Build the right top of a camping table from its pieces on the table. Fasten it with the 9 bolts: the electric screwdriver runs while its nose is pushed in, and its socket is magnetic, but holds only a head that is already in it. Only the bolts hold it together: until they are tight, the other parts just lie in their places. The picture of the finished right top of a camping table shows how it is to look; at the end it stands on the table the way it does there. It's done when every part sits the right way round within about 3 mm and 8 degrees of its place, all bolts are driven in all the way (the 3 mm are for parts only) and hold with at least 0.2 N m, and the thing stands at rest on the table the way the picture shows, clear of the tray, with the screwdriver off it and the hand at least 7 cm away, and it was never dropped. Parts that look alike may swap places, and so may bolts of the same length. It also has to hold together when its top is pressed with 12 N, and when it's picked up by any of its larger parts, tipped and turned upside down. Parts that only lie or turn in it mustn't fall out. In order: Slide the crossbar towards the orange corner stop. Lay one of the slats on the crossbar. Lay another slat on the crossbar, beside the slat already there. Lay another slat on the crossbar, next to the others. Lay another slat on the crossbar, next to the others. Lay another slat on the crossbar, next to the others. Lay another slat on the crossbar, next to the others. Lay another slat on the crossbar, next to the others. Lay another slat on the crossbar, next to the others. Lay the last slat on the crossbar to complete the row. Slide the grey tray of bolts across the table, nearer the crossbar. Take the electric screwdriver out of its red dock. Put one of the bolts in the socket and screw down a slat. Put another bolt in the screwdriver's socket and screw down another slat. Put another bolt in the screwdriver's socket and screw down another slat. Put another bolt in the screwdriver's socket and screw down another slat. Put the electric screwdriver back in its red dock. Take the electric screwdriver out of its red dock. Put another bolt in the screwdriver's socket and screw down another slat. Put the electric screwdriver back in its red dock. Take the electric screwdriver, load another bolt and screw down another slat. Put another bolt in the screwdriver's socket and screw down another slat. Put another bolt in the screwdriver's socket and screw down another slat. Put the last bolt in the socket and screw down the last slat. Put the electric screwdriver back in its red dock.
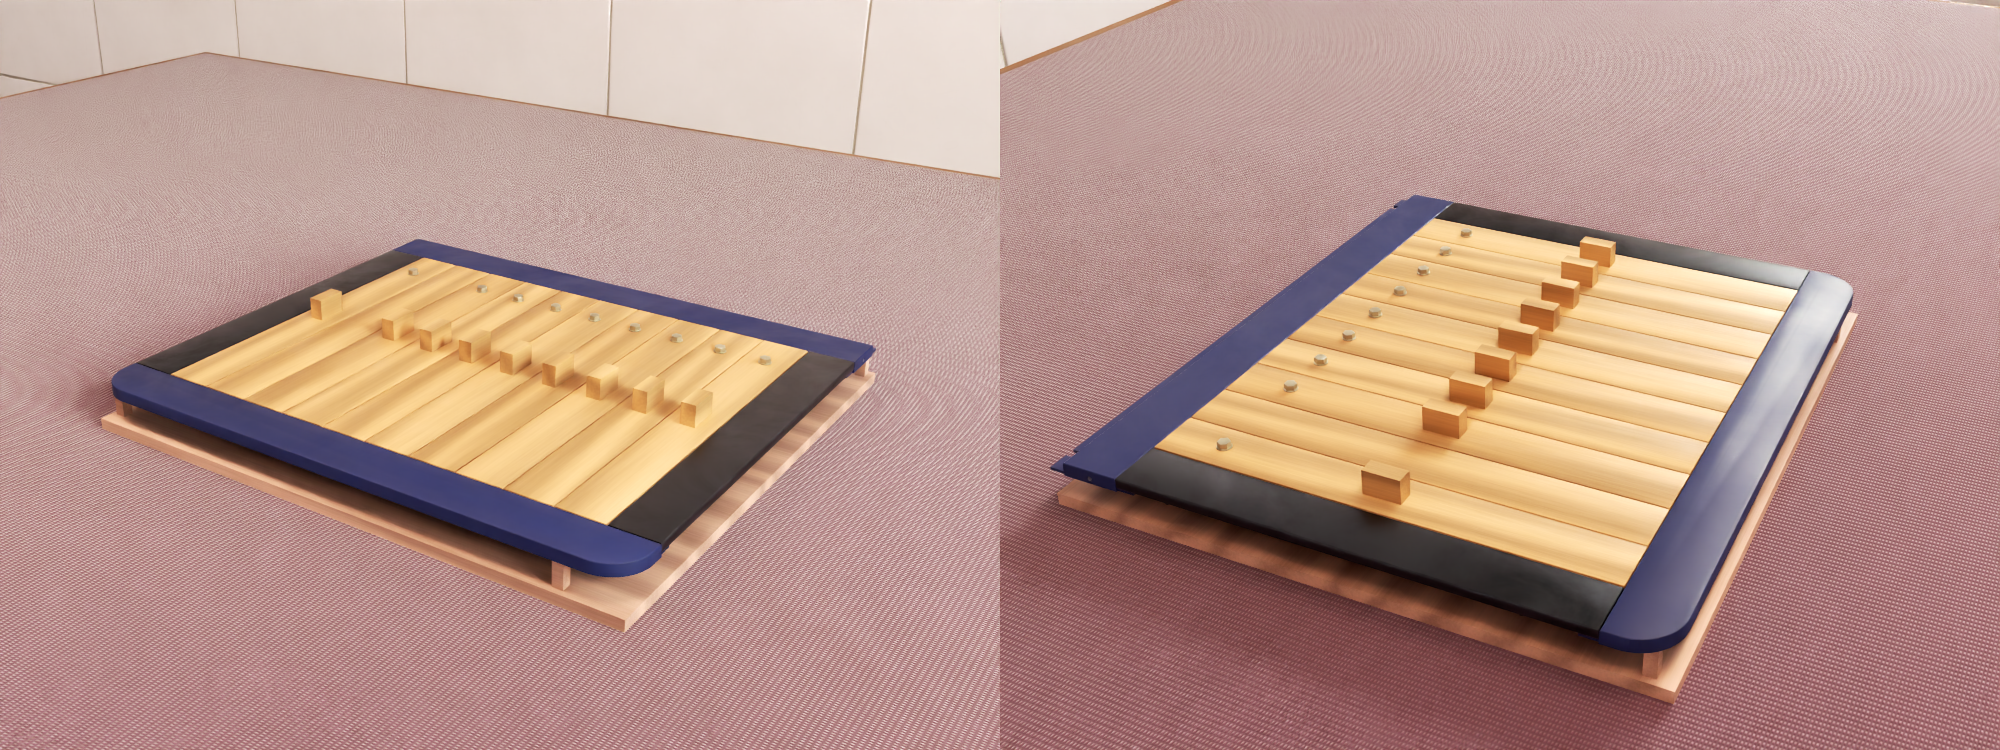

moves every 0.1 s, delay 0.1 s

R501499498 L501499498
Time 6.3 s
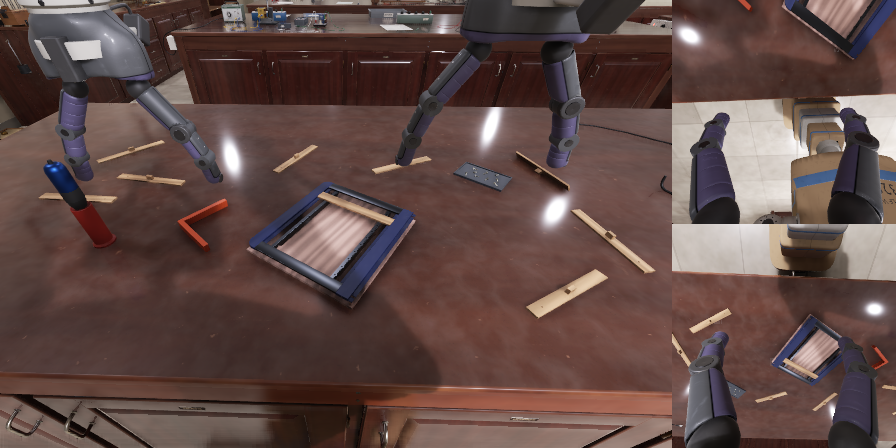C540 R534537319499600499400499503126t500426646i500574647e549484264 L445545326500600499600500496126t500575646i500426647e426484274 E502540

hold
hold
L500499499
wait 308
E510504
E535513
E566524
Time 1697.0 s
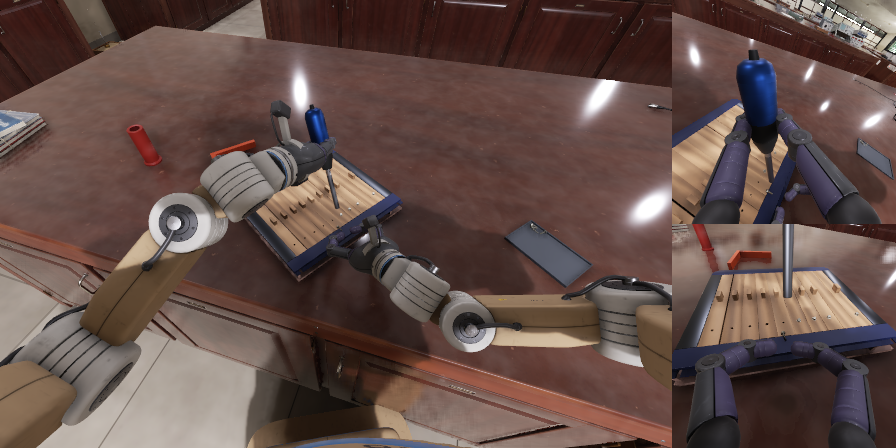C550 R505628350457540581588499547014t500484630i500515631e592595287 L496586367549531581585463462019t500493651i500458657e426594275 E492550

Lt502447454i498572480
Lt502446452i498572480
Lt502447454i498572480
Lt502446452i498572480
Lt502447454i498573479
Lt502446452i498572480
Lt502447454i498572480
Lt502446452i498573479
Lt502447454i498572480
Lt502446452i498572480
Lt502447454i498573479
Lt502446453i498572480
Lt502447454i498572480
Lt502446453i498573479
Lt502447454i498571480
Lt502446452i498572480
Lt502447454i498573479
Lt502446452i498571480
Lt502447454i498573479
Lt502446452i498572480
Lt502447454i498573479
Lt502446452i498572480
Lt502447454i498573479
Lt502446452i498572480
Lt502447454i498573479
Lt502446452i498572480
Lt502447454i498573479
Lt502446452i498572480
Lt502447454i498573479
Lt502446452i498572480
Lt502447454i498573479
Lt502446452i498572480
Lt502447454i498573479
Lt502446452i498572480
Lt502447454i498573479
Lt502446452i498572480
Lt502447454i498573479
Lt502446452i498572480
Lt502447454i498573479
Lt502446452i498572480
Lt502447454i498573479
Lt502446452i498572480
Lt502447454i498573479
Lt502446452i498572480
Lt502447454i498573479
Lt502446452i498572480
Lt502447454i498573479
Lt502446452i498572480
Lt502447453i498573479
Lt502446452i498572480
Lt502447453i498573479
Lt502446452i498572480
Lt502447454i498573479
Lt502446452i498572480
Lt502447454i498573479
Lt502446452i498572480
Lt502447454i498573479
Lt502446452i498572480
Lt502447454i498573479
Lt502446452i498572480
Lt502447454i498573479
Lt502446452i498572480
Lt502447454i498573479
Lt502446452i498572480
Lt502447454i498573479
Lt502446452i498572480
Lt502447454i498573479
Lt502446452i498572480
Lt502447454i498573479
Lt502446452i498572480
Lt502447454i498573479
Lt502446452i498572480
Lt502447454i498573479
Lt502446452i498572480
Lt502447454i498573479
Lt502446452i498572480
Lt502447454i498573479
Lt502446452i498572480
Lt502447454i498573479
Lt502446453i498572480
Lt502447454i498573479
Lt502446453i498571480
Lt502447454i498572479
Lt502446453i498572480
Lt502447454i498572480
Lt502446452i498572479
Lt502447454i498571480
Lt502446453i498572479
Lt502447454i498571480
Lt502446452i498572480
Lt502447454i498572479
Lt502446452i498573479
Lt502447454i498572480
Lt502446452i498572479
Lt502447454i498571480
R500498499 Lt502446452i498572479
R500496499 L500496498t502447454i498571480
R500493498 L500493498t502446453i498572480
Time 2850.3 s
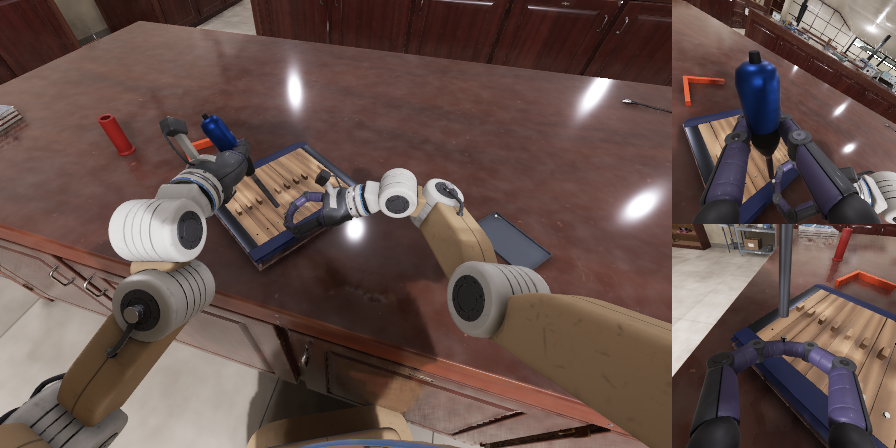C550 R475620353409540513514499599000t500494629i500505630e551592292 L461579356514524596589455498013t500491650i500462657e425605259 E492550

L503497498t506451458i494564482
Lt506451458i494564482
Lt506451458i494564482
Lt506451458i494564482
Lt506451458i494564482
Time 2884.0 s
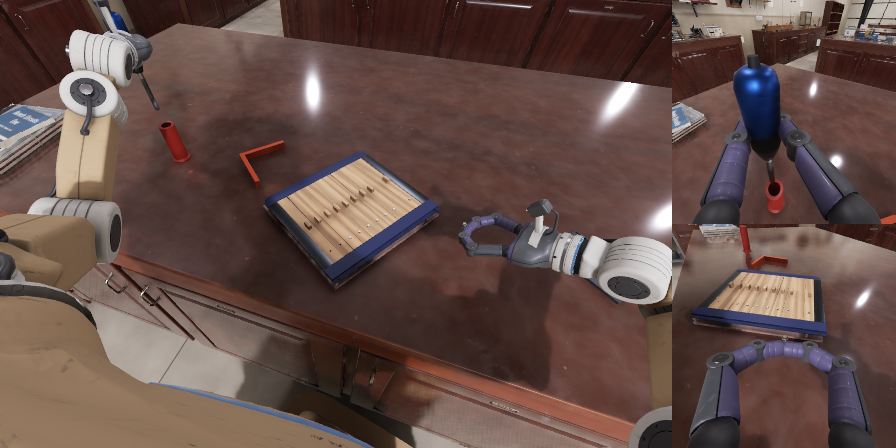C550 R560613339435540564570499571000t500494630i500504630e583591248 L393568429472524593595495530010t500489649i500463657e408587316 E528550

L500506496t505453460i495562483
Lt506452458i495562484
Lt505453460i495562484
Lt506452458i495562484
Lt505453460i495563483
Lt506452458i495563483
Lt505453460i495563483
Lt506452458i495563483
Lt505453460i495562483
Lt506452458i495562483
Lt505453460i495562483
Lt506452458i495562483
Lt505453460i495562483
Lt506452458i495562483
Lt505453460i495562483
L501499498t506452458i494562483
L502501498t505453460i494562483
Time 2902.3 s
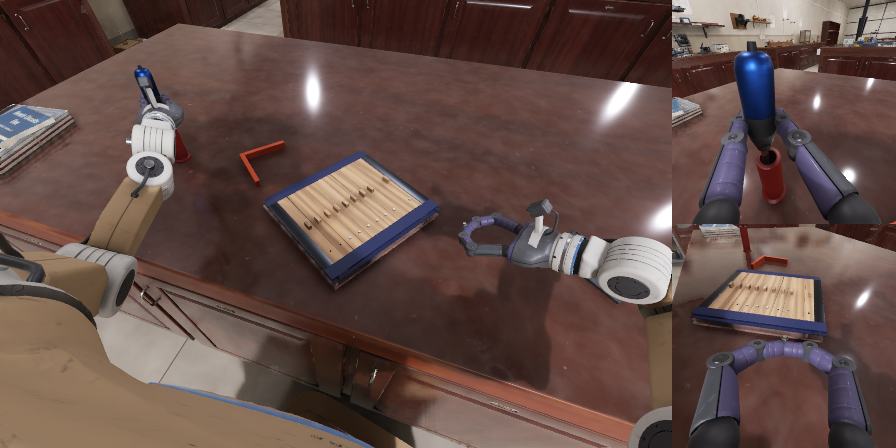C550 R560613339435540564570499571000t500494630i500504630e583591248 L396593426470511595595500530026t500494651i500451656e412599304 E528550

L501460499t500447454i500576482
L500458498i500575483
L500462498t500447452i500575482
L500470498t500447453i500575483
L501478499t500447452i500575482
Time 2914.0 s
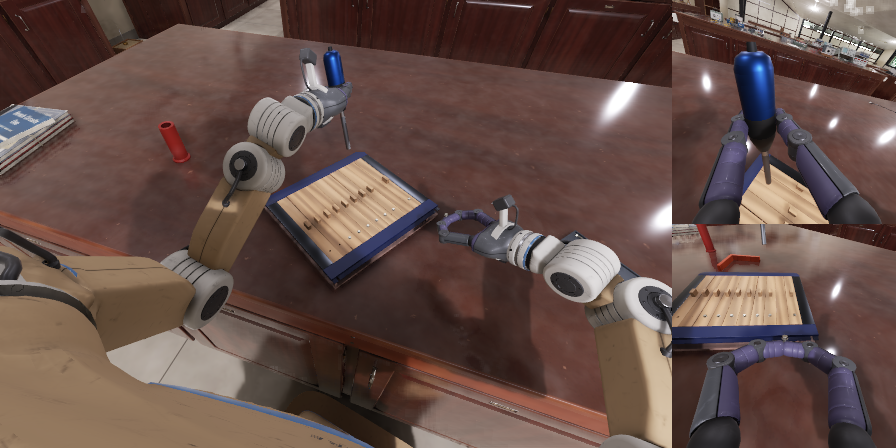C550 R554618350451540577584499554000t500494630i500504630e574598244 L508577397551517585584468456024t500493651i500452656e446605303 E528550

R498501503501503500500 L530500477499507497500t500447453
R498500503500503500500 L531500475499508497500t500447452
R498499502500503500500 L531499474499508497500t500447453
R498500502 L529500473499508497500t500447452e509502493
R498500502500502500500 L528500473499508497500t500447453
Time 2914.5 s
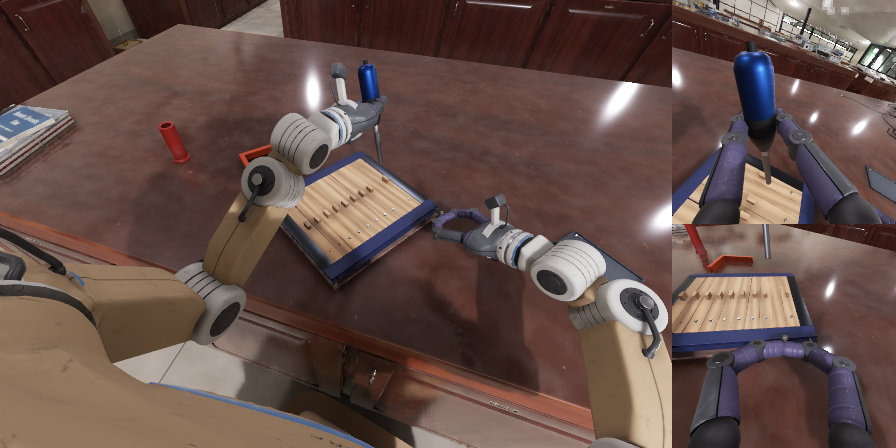C550 R553619352455540580587499550000t500494630i500504630e572599244 L524578385563515576575463446024t500493651i500452656e452606298 E528550

R498500502500502500500 L527500473499508497500t500447452
R498499501500502500500 L527499472499508497500t500447453
R498499500 L526500471499508498500t500447452
R499499500500501500500 L522500473499507498500t500447453
R499500500500501500500 L518500477499506498500t500447452e503501494
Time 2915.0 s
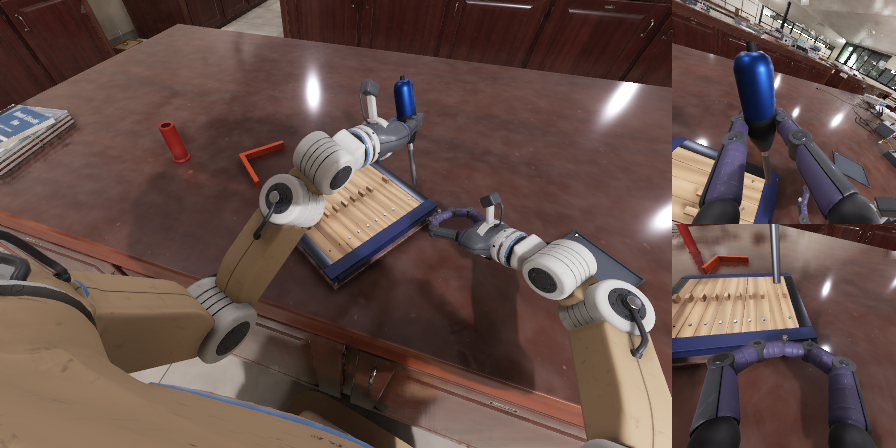C550 R552620353457540581588499547000t500494630i500504630e570599244 L538579371573514567565458437024t500493651i500452656e456608292 E528550

R499499500 L515499481500505498500t500447453
R499499500501501500500 L510499486500504499500t500447452
L507499490500503499500t500447453
L504498494t500447452
Lt500447453
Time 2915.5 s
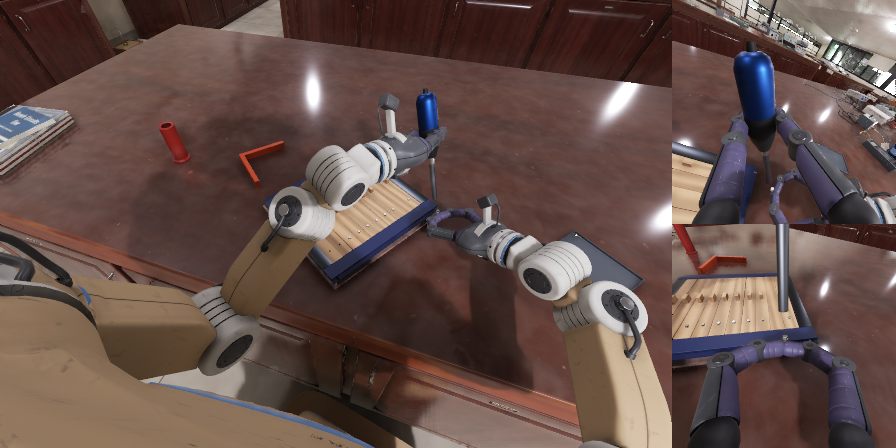C550 R552620354458539582589499546000t500494630i500504630e569599244 L544579364578512561560455433024t500493651i500452656e457608290 E528550

L501498498t500447452
Lt500447453
Lt500447452
Lt500447453
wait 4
B500496506
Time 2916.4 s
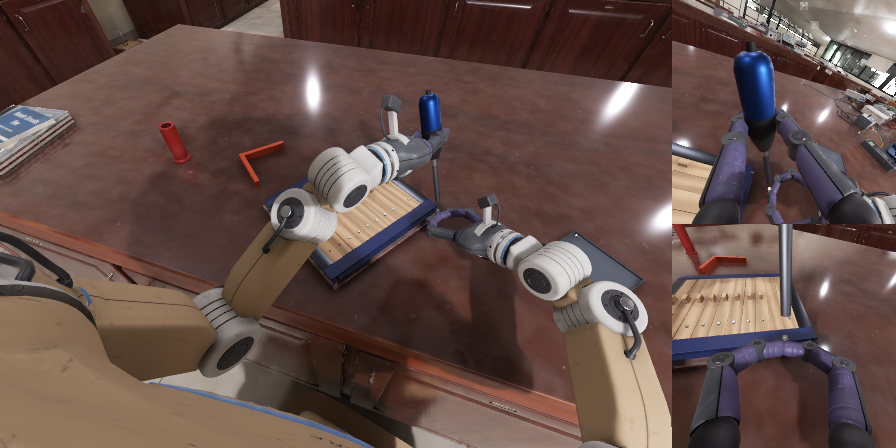C550 R552620354458539582589499546000t500494630i500504630e569600244 L545579363578512561559455433024t500493651i500452656e457608290 E528550

B500488520
B501478536
R501498498 B502468551
B503461563
B503458569
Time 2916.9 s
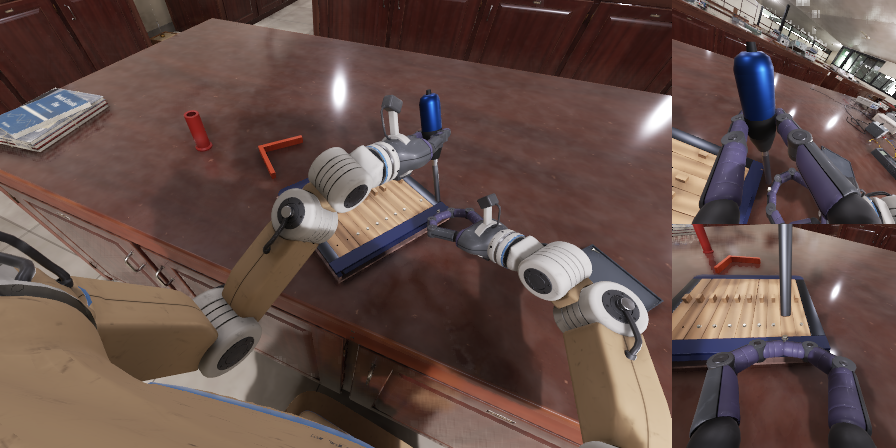C550 R552620354458539582589499546000t500494630i500504630e570599244 L545579363578512561559455433024t500493651i500452656e457608290 E528550

B503459568
B502462562
B501469550
B501478537
B500489519
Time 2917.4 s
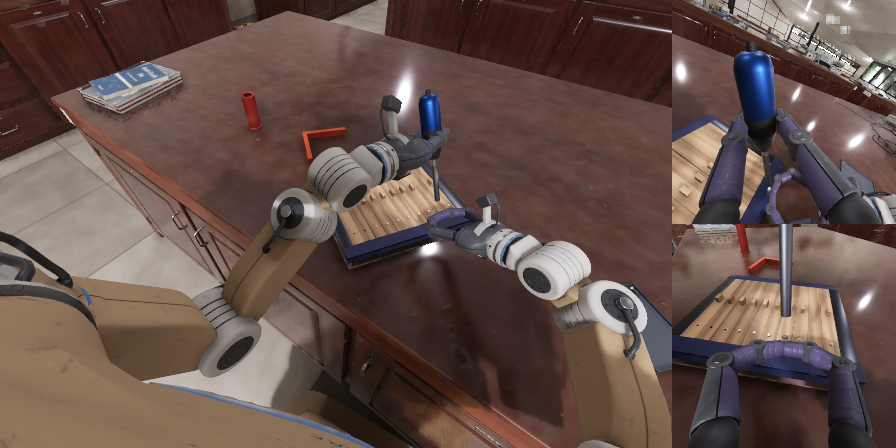C550 R552620354458539582589499546000t500494630i500504630e568599244 L544579363578512561559455433024t500493651i500452656e456608291 E528550

B499492512
B496487521
B493478538
B490469553
B488463563
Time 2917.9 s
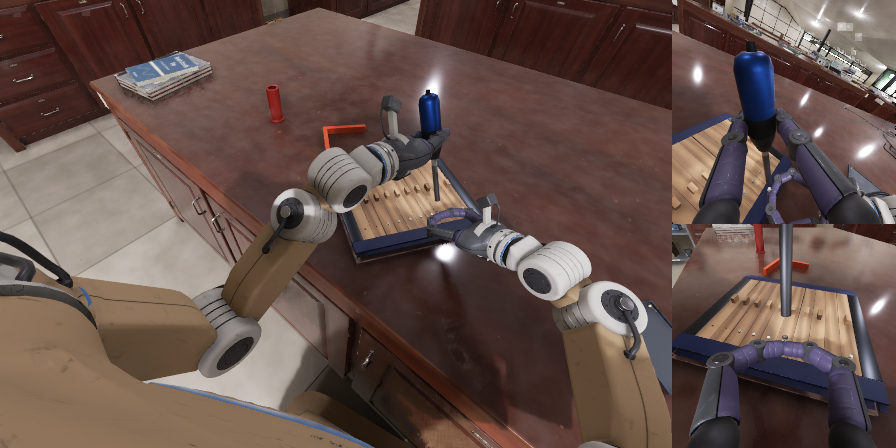C550 R552620354458539582589499546000t500494630i500504630e569600243 L545579363578512561559455433024t500493651i500452656e457608291 E528550

B488460568
B488461566
B489464561
B491472549
B494480534
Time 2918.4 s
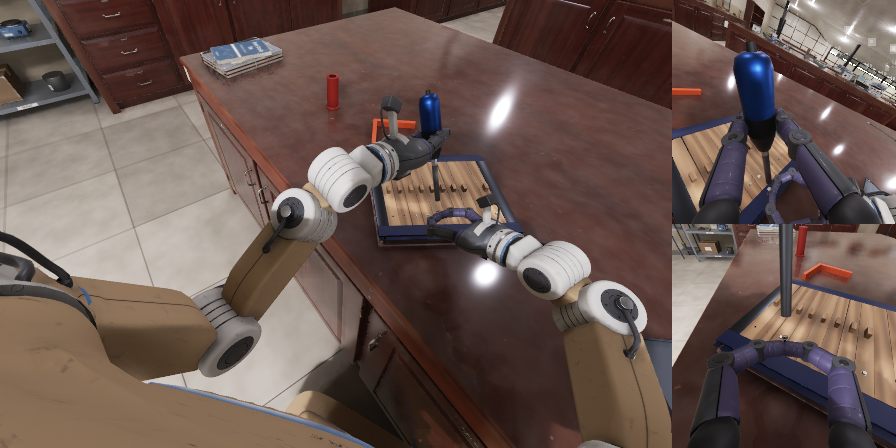C550 R552620354458539582589499546000t500494630i500504630e569599244 L545579363578512561559455433024t500493651i500452656e457608291 E528550

hold
hold
Lt500447454
L498498499t500447453
Lt500447454
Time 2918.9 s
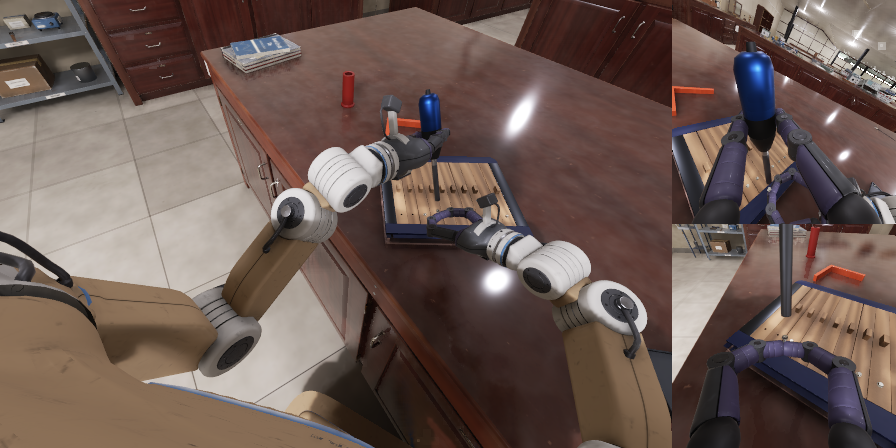C550 R552620354458539582589499546000t500494630i500504630e570599243 L545580363578512561559455433024t500493651i500452656e457608290 E528550

Lt500447453
Lt500447454
Lt500447453
Lt500447454
Lt500447453
Lt500447454
Lt500447453
Lt500447454
Lt500447453
Lt500447454
Lt500447453
Lt500448454
Lt500447453
Lt500448454
Lt500447453
Lt500448454
Lt500447453
Lt500448454
Lt500447453
Lt500448454
Lt500447453
Lt500448454
Lt500447453
Lt500448454
Lt500447453
Lt500448454
Lt500447453
Lt500448454
Lt500447453
Lt500448454
Lt500447453
Lt500448454
Lt500447453
Lt500448454
Lt500447453
Lt500448454
Lt500447453
Lt500448454
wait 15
R500499499
R499500499
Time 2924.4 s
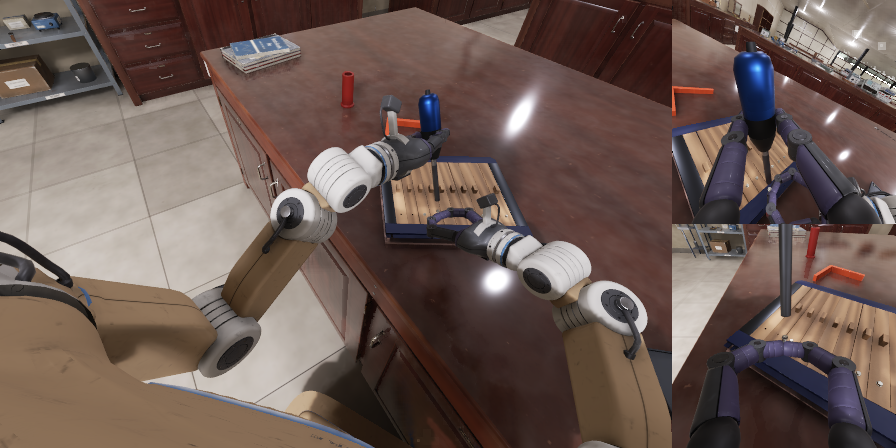C550 R552620354458539582589499546000t500494630i500504630e569599244 L545579363578512561559455433024t500493651i500452656e457608290 E528550

R499501499
R498501499
R498502499 Lt500448455
R498503500 L499500499t500447454
R498503500 L498502500t500448455
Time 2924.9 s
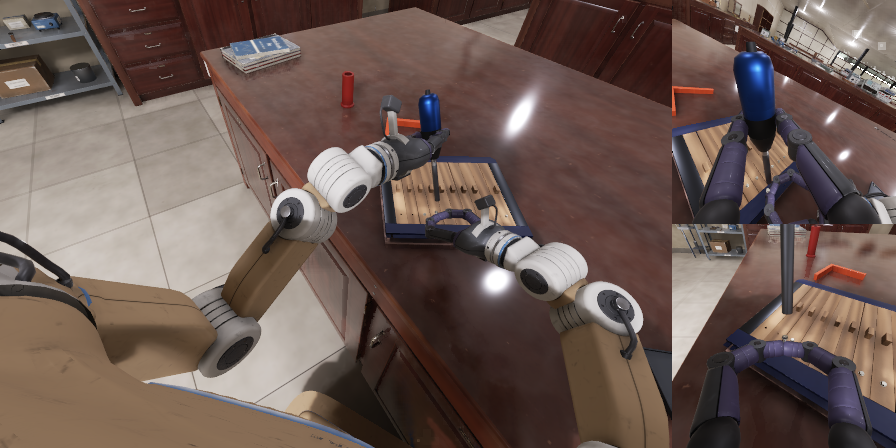C550 R551622354458539582589499546000t500494630i500504630e569599244 L545579363578512561559455433024t500493651i500452656e457608290 E528550

R498503500 L498505500499500501500t500447454
R498504499 L498507501t500448455
R498506500 L498509501499500501500t500447454
R498507500 L497511501t500448455
R498506499 L498513500500501501500t500447454
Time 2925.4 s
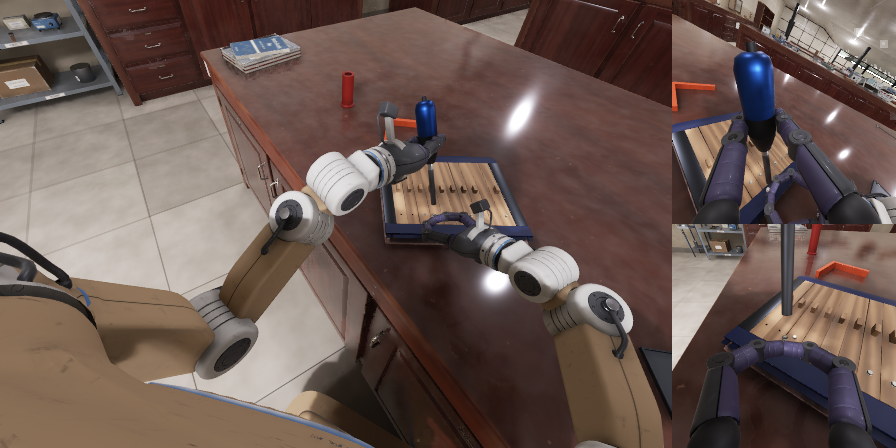C550 R550625355458539582589499546000t500494630i500504630e569599244 L544584364578514561560455434024t500493651i500452656e455609289 E528550

R499506499 L498514500t500448455
R499506499 L499511499500500501500t500447454
R499506499 L499509499t500448455
R499505499 L500506498t500447454
R499504499 L499505499t500448455
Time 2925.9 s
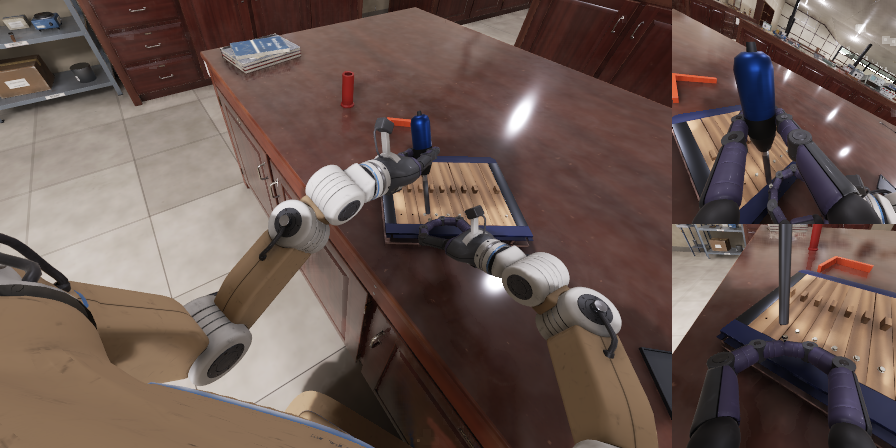C550 R550629355458539582589499546000t500494630i500504630e569599244 L543590365578515560560455434024t500493651i500452656e453610288 E528550

R500502499 L500502499500500500500t500447454
R500501499 L500500499t500448455
R500500499 Lt500447454
Lt500448455
Lt500447454
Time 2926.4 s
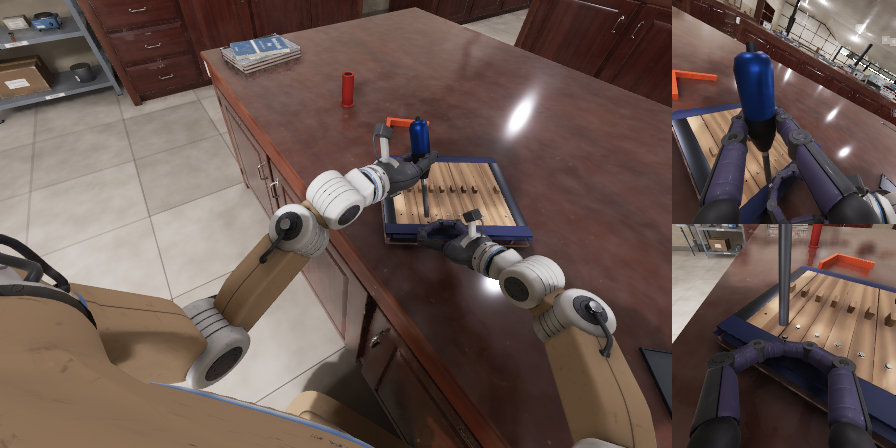C550 R550631355458539582589499546000t500494630i500504630e569599244 L543592365578515560560455434024t500493651i500452656e453610287 E528550

Rt500503499 Lt500448455
Lt500447454
Ri500496498 Lt500448455
Lt500447454
Lt500448455
Lt500447454
Lt500448455
Lt500447454
Lt500448455
Lt500447454
Lt500448455
Lt500447454
Lt500448455
Lt500447454
Lt500448455
Lt501447454
Lt501448455
Lt501447454
Lt501448455
Lt501447454
Lt501448455
Lt501447454
Lt501448455
Lt501447454
Lt501448455
Lt501447454
Lt501448455
Lt501447454
Lt501448455
Lt501447454
Lt501448455
Lt501447454
Lt501448455
Lt501447454
Lt501448455
Lt501447454
Lt501448455
Lt501447454
Lt501448455
Lt501447454
Lt501448455
Lt501447454
Lt501448455
Lt501447454
Lt501448455
Lt501447454
Lt501448455
Lt501447454
Lt501448455
Lt501447454
Lt501448455
Lt501447454
Lt501448455
Lt501447454
Lt501448455
Lt501447454
Lt501448455
Lt501447454
Lt501448455
Lt501447454
Lt501448455
Lt501447454
Lt501448455
Lt501447454
Lt501448455
Lt501447454
Lt501448455
Lt501447454
Lt501448455
Lt501447454
Lt501448455
Lt501447454
Lt501448455
Lt501447454
Lt501448455
Lt501447454
Lt501448455
Lt501447454
Lt501448455
Lt501447454
Lt501448455
Lt501447454
Lt501448455
Lt501447454
Lt501448455
Lt501447454i499575482
Lt501448455
Lt501447454i499575482
Lt501448455i499574483
Lt501447454i499575482
Lt501448455i499574483
Lt501447454i499575482
Lt501448455i499574483
Lt501447454i499575482
Lt501448455i499574483
Lt501447454i499575482
Lt501448455i499574483
Lt501447454i499575482
Lt501448455i499574483
Lt501447454i499575482
Lt501448455i499574483
Lt501447454i499575482
Lt501448455i499574483
Lt501447454i499575482
Lt501448455i499574483
Lt501447454i499575482
Lt501448455i499574483
Lt501447454i499575482
Lt501448455i499574483
Lt501447454i499575482
Lt501448455i499574483
Lt501447454i499575482
Lt501448455i499574483
Lt501447454i499575482
Lt501448455i499574483
Lt501447454i499575482
Lt501448455i499574483
Lt501447454i499575482
Lt501448455i499574483
Lt501448454i499575482
Lt501448455i499574483
Lt501448454i499575482
Lt501448455i499574483
Lt501448454i499575482
Lt501448455i499574483
Lt501448454i499575482
Lt501448455i499574483
Lt501448454i499575482
Lt501448455i499574483
Lt501448454i499575482
Lt501448455i499574483
Lt501448454i499575482
Lt501448455i499574483
Lt501448454i499575482
Lt501448455i499574483
Lt501448454i499575482
Lt501448455i499574483
Lt501448454i499575482
Lt501448455i499574483
Lt501448454i499575482
Lt501448455i499574483
Lt501448454i499575482
Lt501448455i499574483
Lt501448454i499575482
Lt501448455i499574483
Lt501448454i499575482
Lt501448455i499574483
Lt501448454i499575482
Lt501448455i499574483
Lt501448454i499575482
Lt501448455i499574483
Lt501448455i499575482
Lt501448455i499574483
Lt501448455i499575482
Lt501448455i499574483
Lt501448455i499575482
Lt501448455i499574483
Lt501448455i499575482
Lt501448455i499574483
Lt501448455i499575482
Lt501448455i499574483
Lt501448455i499575482
Lt501448455i499574483
Lt501448455i499575482
Lt501448455i499574483
Lt501448455i499575482
Lt501448455i499574483
Lt501448455i499575482
Lt501448456i499574483
Lt501448455i499575482
Lt501448456i499574483
Lt501448455i499575482
L500499498t501448456i499574483
L501500498t501448455i499575482
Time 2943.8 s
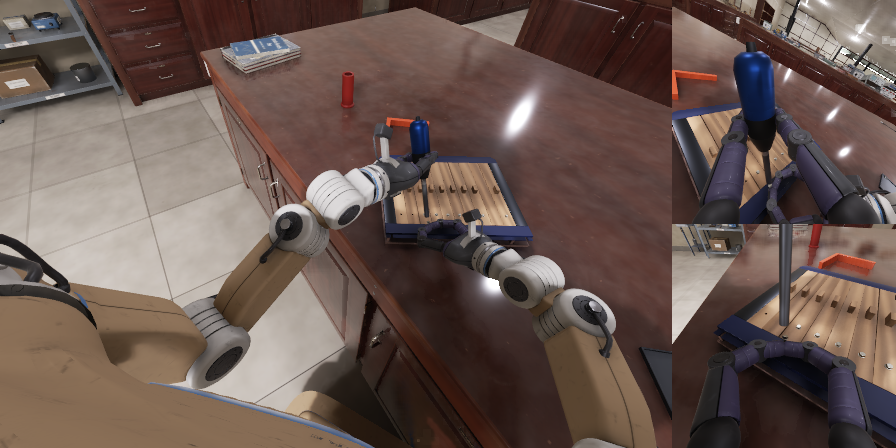C550 R550631355458539582589499546000t500495630i500504630e569599244 L543592365578515560560455434024t500493651i500452656e453610287 E528550

L502501497t501448455i499574483
L502501497t501448455i499575482
R500498498 L501501497t501448455i499574483
L500501498t501448455i499575482
L500501498t501448455i499574483
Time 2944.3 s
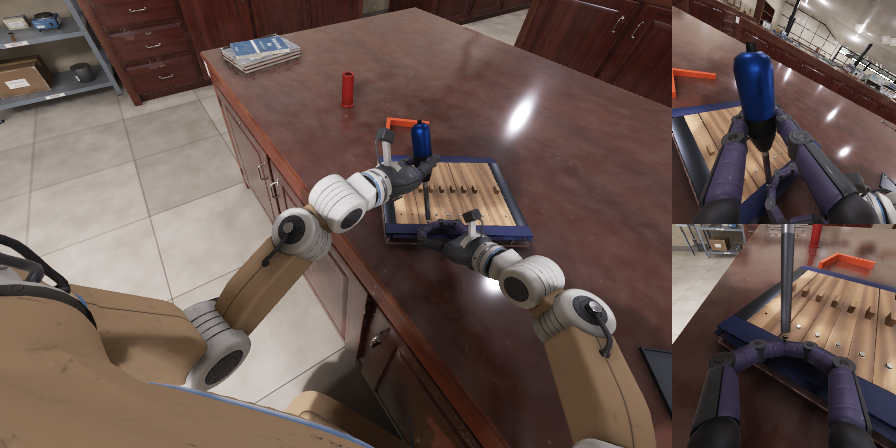C550 R550631355458539582589499546000t500495630i500504630e569599244 L544594364578515560560455434024t500493651i500452656e453610286 E528550

L500500498t501448455i499575482
L500499498t501448455i499574483
L500499498t501448455i499575482
Lt501448455i499574483
Lt501448455i499575482
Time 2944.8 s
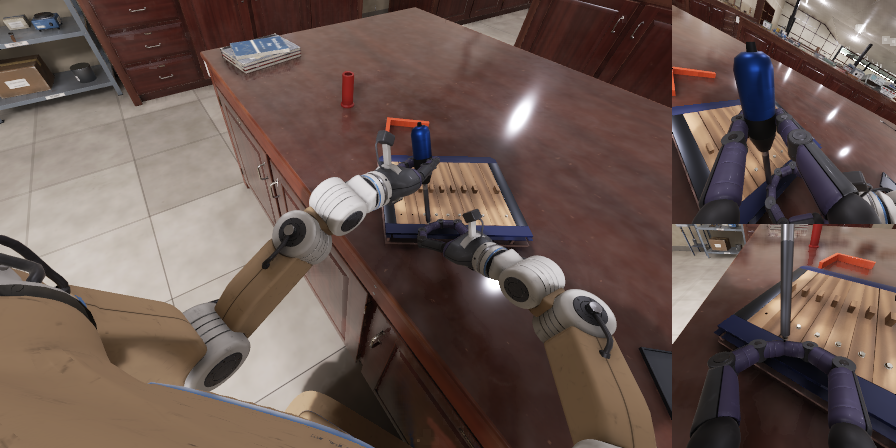C550 R550631355458539582589499546000t500495630i500504630e569599244 L544595363578515560560455434024t500493651i500452656e453611285 E528550

Lt501448455i499574483
Lt501448455i499575482
Lt501448455i499574483
Lt501448455i499575482
Lt501448455i499574483
Lt501448455i499575482
Lt501448455i499574483
Lt501448455i499575482
Lt501448455i499574483
Lt501448455i499575482
Lt501448455i499574483
Lt501448455i499575482
Lt501448455i499574483
Lt501448455i499575482
Lt501448455i499574483
Lt501448455i499575482
Lt501448455i499574483
Lt501448455i499575482
Lt501448455i499574483
Lt501448455i499575482
Lt501448455i499574483
Lt501448455i499575482
Lt501448455i499574483
Lt501448455i499575482
Lt501448455i499574483
Lt501448455i499575482
Lt501448455i499574483
Lt501448455i499575482
Lt501448455i499574483
Lt501448455i499575482
Lt501448455i499574483
Lt501448455i499575482
Lt501448455i499574483
Lt501448455i499575482
Lt501448455i499574483
Lt501448455i499575482
Lt501448455i499574483
Lt501448455i499575482
Lt501448455i499574483
Lt501448455i499575482
Lt501448455i499574483
Lt501448455i499575482
Lt501448455i499574483
Lt501448455i499575482
Lt501448455i499574483
Lt501448455i499575482
Lt501448455i499574483
Lt501448455i499575482
Lt501448455i499574483
Lt501448455i499575482
Lt501448455i499574483
Lt501448455i499575482
Lt501448455i499574483
Lt501448455i499575482
Lt501448455i499574483
Lt501448455i499575482
Lt501448455i499574483
Lt501448455i499575482
L500499498t501448455i499574483
Lt501448455i499575482
Lt501448455i499574483
L500499499t501448455i499575482
Lt501448455i499574483
L500498499t501448455i499575482
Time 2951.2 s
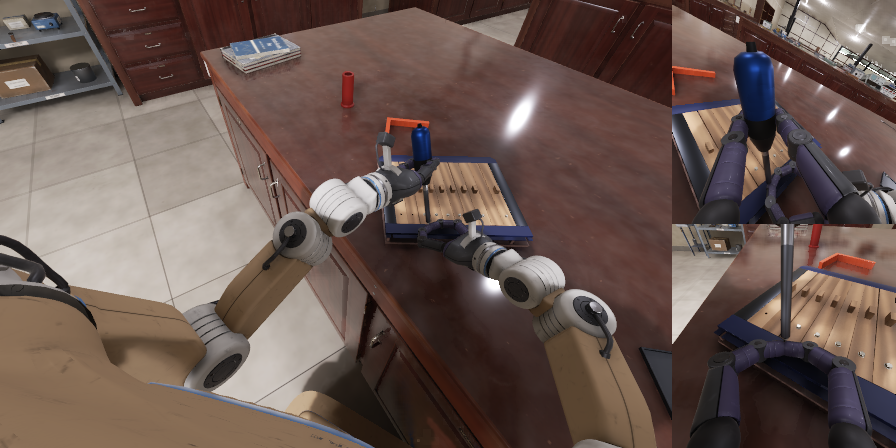C550 R550631355458539582589499546000t500495630i500504630e569599244 L544595363578515560560455434024t500493651i500452656e453611285 E528550

Lt501448455i499574483
Lt501448455i499575482
Lt501448455i499574483
Lt501448455i499575482
Lt501448455i499574483
Lt501448455i499575482
Lt501448455i499574483
Lt501448455i499575482
Lt501448455i499574483
Lt501448455i499575482
Lt501448455i499574483
Lt501448455i499575482
Lt501448455i499574483
Lt501448455i499575482
Lt501448455i499574483
Lt501448455i499575482
Lt501448455i499574483
Lt501448455i499575482
Lt501448455i499574483
Lt501448455i499575482
Lt501448455i499574483
Lt501448455i499575482
Lt501448455i499574483
Lt501448455i499575482
Lt501448455i499574483
Lt501448455i499575482
Lt501448455i499574483
Lt501448455i499575482
Lt501448455i499574483
Lt501448455i499575482
Lt501448455i499574483
Lt501448455i499575482
Lt501448455i499574483
Lt501448455i499575482
Lt501448455i499574483
Lt501448455i499575482
Lt501448455i499574483
Lt501448455i499575482
Lt501448455i499574483
Lt501448455i499575482
Lt501448455i499574483
Lt501448455i499575482
Lt501448455i499574483
Lt501448455i499575482
Lt501448455i499574483
Lt501448455i499575482
Lt501448455i499574483
Lt501448455i499575482
Lt501448455i499574483
Lt501448454i499575482
Lt501448455i499574483
Lt501448455i499575482
Lt501448455i499574483
Lt501448455i499575482
Lt501448455i499574483
Lt501448455i499575482
Lt501448455i499574483
Lt501448455i499575482
Lt501448455i499574483
Lt501448455i499575482
Lt501448455i499574483
R500499499t500501498i500497498 Lt501448455i499575482
Rt500496499i500503499 Lt501448455i499574483
Rt500491501i500509501 Lt501448455i499575482
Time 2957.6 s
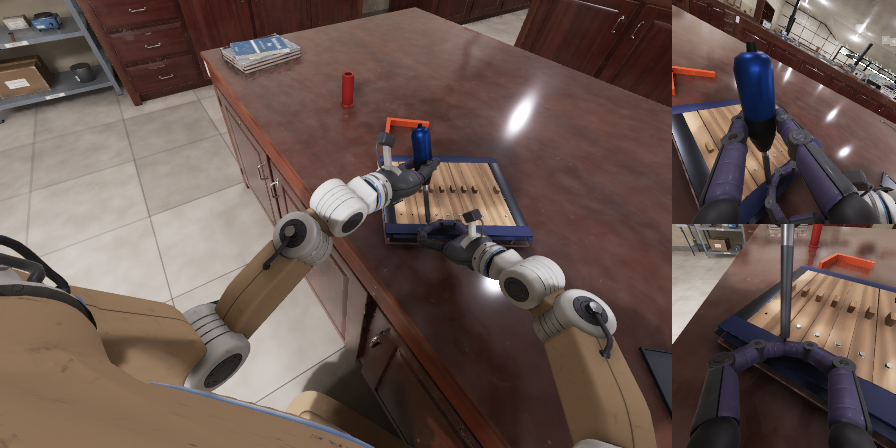C550 R550631355458539582589499546000t500495630i500504630e569599244 L544595363578515560560455434024t500493651i500452656e453611285 E528550

Rt500491501i500511501 Lt501448455i499574483
Rt500492501 Lt501448455i499575482
Rt500494500 Lt501448455i499574483
Lt501448455i499575482
Rt500497501 Lt501448455i499574483
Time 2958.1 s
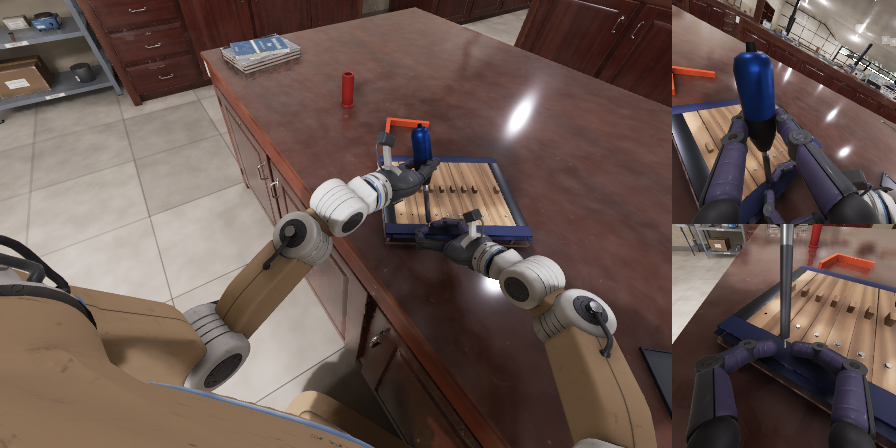C550 R550631355458539582589499546015t500483629i500515630e569599244 L544595363578515560560455434024t500493651i500452656e453611285 E528550

L499497500t501448455i499575482
Rt500499501 L499496501t501448455i499574483
Rt500500501 L498494502t501448455i499575482
Ri500500501 L498493502502500501500t501448456i499574483
Rt500501500i500499500 L498492501504500502500t501448455i499575482
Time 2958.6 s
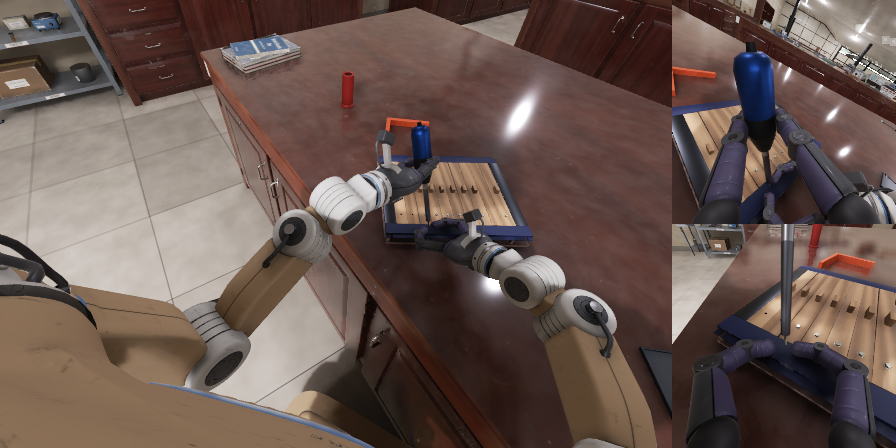C550 R550631355458539582589499546016t500482630i500515630e569599244 L544594364578515560560455434024t500493651i500452656e453610286 E528550

R499498499t500503499i500496498 L500493499506499504500t501448456i499574483
R499498499500499500500t500505498i500494497 L501493497508499505500t501448455i499575482
L503494494510499506500t501448456i499574483
R500497499t500499501i500503502 L504496492511499507500t501448455i499575482
L506498490512499508500t501448455i499574483
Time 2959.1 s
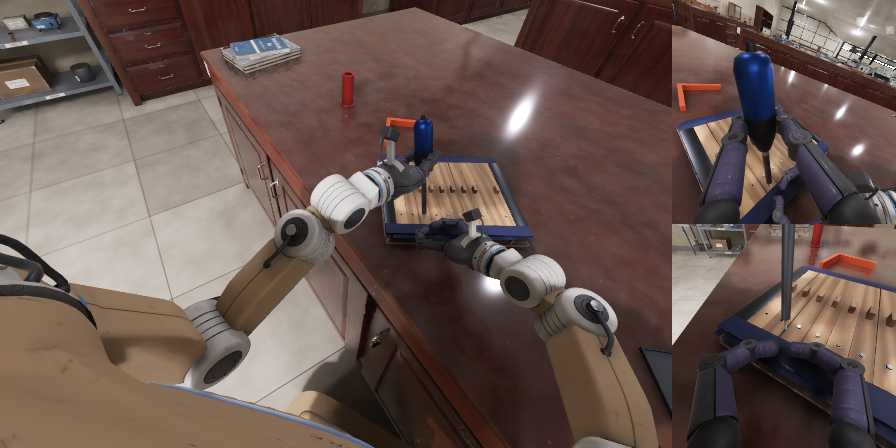C550 R550631355457539581588499547007t500487628i500510628e569599245 L544592364577513563563467430024t500493651i500452656e453610286 E528550

R500497499499500500500 L505499491512499508500t501448455i499575482
L505501493512499507500t501448455i499574483
Ri500501500 L504502495510499506500t501448455i499575482e498500502
L502502496508499505500t501448455i499574483
L500501498505500503500t501448455i499575482
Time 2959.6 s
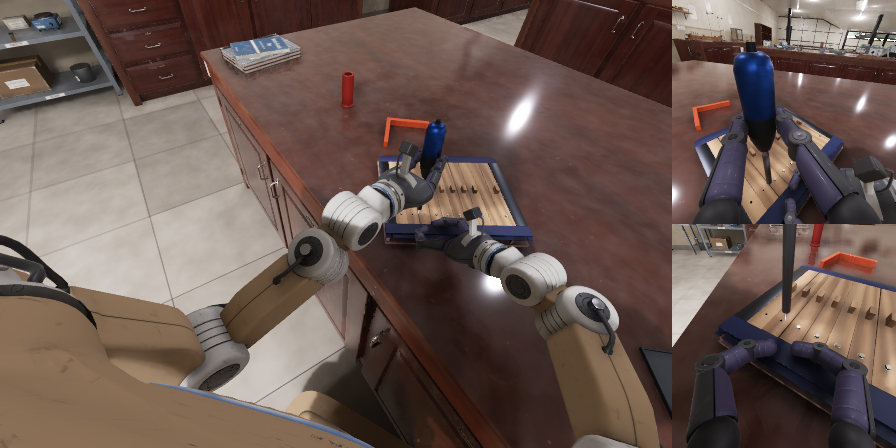C550 R550630355457540581588500547014t500484630i500515631e569598245 L547593360574510567568492427024t500493651i500452656e453611285 E528550

L500501499t501448455i499574483
L500500500501500501500t501448455i499575482
Lt501448455i499574483
Lt501448455i499575482
Lt501448455i499574483
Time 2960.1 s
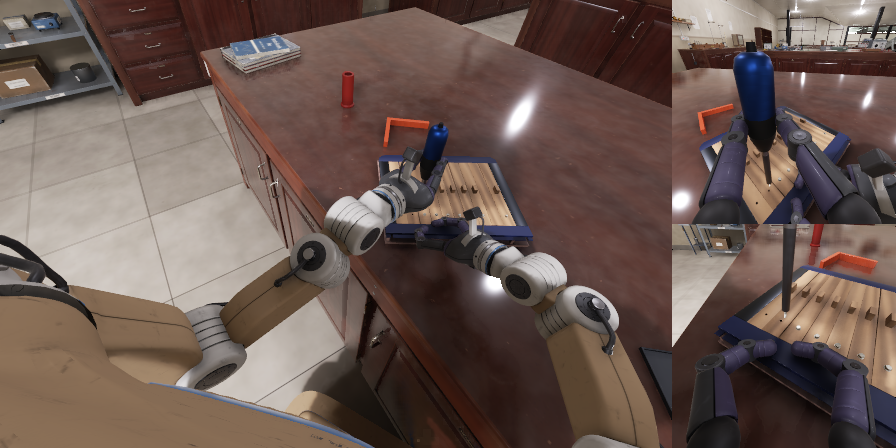C550 R550630355457540581588500547014t500484630i500515631e569598245 L547594360574509567568496426024t500493651i500452656e453611285 E528550

Lt501448455i499575482
Lt501448455i499574483
Lt501448455i499575482
Lt501448455i499574483
Lt501448455i499575482
Lt501448455i499574483
Lt501448455i499575482
Lt501448455i499574483
Lt501448455i499575482
Lt501448455i499574483
Lt501448455i499575482
Lt501448455i499574483
Lt501448455i499575482
Lt501448455i499574483
Lt501448455i499575482
Lt501448455i499574483
Lt501448455i499575482
Lt501448455i499574483
Lt501448455i499575482
Lt501448455i499574483
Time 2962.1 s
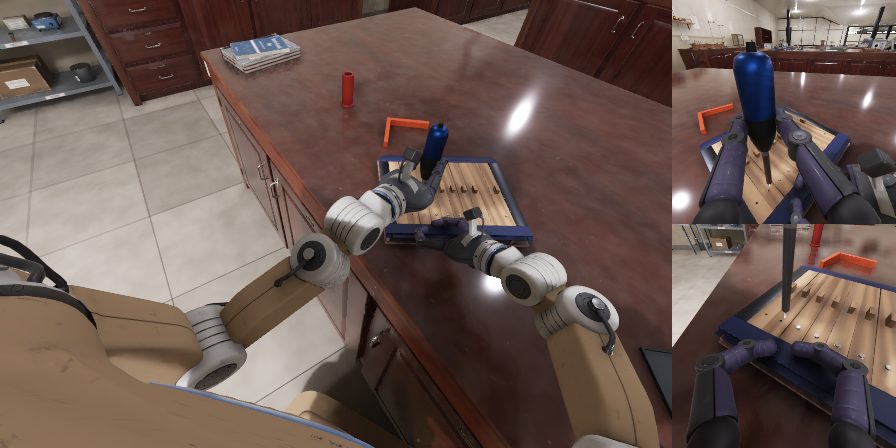C550 R550630355457540581588500547014t500484630i500515631e569598245 L547594360574509567568496426024t500493651i500452656e453611285 E528550

Lt501448455i499575482
Lt501448455i499574483
Lt501448455i499575482
Lt501448455i499574483
Lt501448455i499575482
Lt501448455i499574483
Lt501448455i499575482
Lt501448455i499574483
Lt501448455i499575482
Lt501448455i499574483
Lt501448455i499575482
Lt501448455i499574483
Lt501448455i499575482
Lt501448455i499574483
Lt501448455i499575482
Lt501448455i499574483
Lt501448455i499575482
L499498499t501448455i499574483
L498498498t501448455i499575482
L497498497t501448455i499574483
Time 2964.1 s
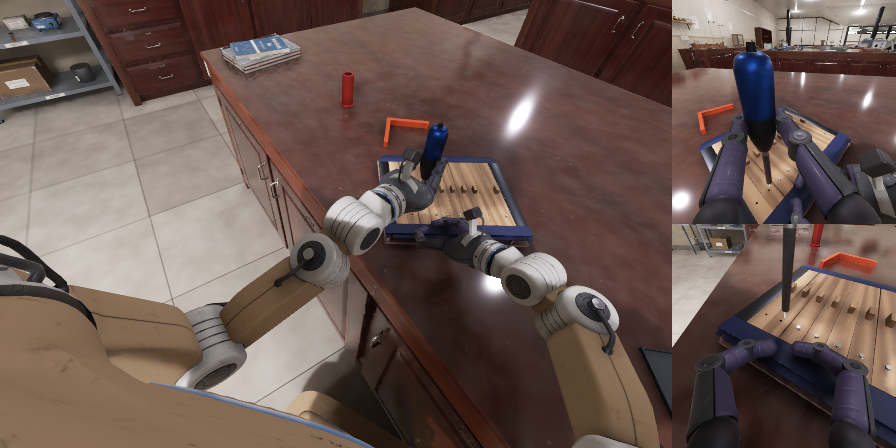C550 R550630355457540581588500547014t500484630i500515631e569598245 L547594360574509567568496426024t500493651i500452656e453611285 E528550

L497498497t501448455i499575482
L497499498t501448455i499574483
L498500498t501448455i499575482
L499502499t501448455i499574483
L499502499t501448455i499575482
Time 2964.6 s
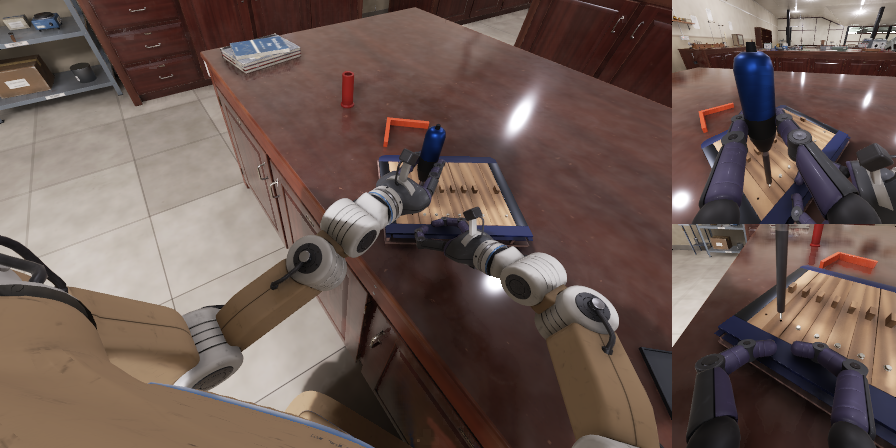C550 R550630355457540581588500547014t500484630i500515631e569598245 L546594360574509567568496426024t500493651i500452656e451611284 E528550

L499502499t501448455i499574483
L500501499t501448455i499575482
L500501499t501448455i499574483
L500500499t501448455i499575482
L499500499t501448455i499574483
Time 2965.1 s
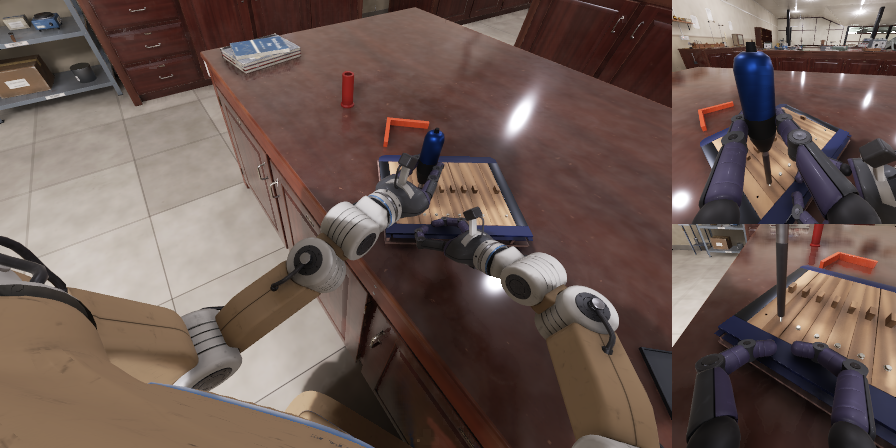C550 R550630355457540581588500547014t500484630i500515631e569598245 L546596360574509567568496426024t500493651i500452656e451612284 E528550

L500500499t501448455i499575482
L501500499t501448455i499574483
L501500498t501448455i499575482
Lt501448455i499574483
L499499499t501448455i499575482
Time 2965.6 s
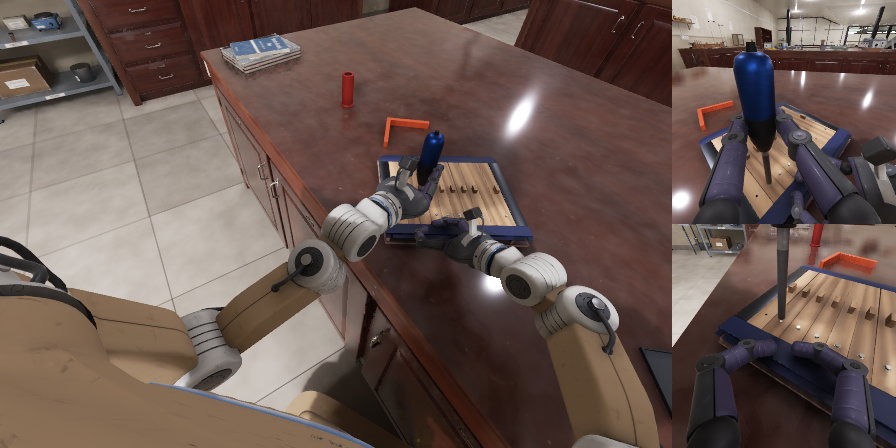C550 R550630355457540581588500547014t500484630i500515631e569598245 L546597360574509567568496426024t500493651i500452656e451612283 E528550

Lt501448455i499574483
Lt501448455i499575482
L500498499t501448455i499574483
Lt501448455i499575482
Lt501448455i499574483
Lt501448455i499575482
Lt501448455i499574483
Lt501448455i499575482
Lt501448455i499574483
Lt501448455i499575482
Lt501448455i499574483
L500500499t501448455i499575482
L500504499t501448455i499574483
L499507499t501448455i499575482
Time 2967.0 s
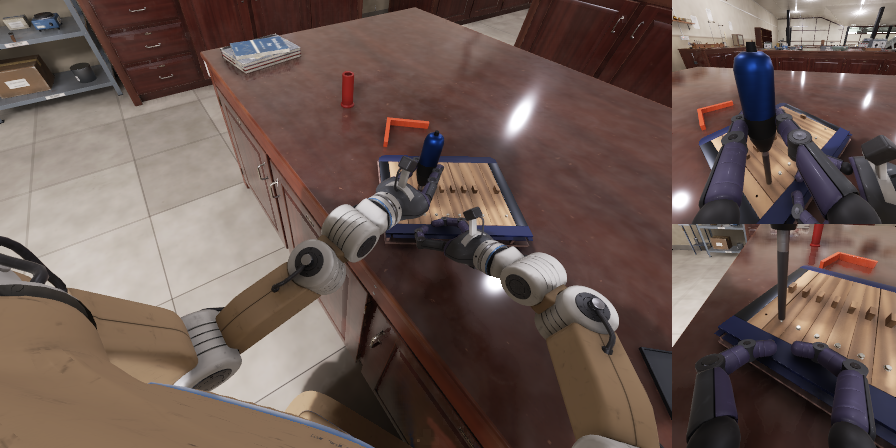C550 R550630355457540581588500547014t500484630i500515631e569598245 L546597360574509567568496426024t500493651i500452656e451612283 E528550

L499508499t501448455i499574483
Lt501448455i499575482
Lt501448455i499574483
Lt501448455i499575482
Lt501448455i499574483
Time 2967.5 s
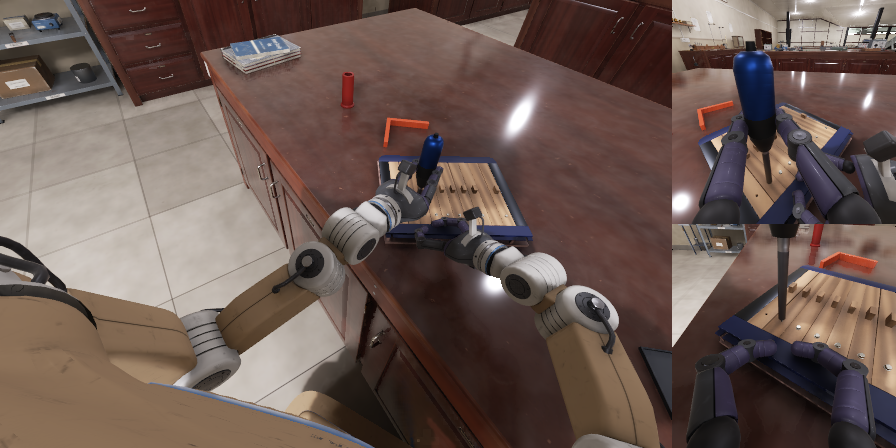C550 R550630356457540581588500547014t500484630i500515631e569598246 L546599360574508567568497426024t500493651i500452656e451612284 E528550

Lt501448455i499575482
Lt501448455i499574483
L499504499499501500500t501448455i499575482
L499505499t501448455i499574483
Lt501448455i499575482
